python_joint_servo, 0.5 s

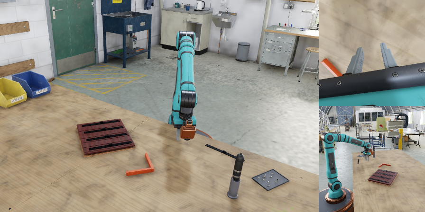R joints -30 -4 116 -2 67 -7, 522 259 82, 0 -3 -100, -62 78 -3, 38. Base. Camera 1671 808 858, -77 -47 -43, -54 84 5
arm.servo_j([-0.531, -0.068, 2.033, -0.031, 1.171, -0.128])
arm.gripper.move(0.038)
base.move(0.000, 0.000, 0.000)

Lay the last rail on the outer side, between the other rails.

arm.servo_j([-0.754, -0.059, 2.017, -0.025, 1.179, -0.328])
arm.gripper.move(0.042)
